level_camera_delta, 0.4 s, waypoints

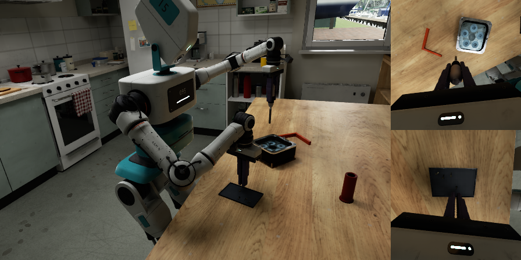R 160 613 900, 0 100 0, -72 0 69, 6. L 359 388 1284, 0 100 -1, -69 -1 -72, 29. Base. Camera 650, -2 39 92, 100 5 0

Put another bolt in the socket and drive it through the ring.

R493524491500496500502 L500499500500500500471 B500500500
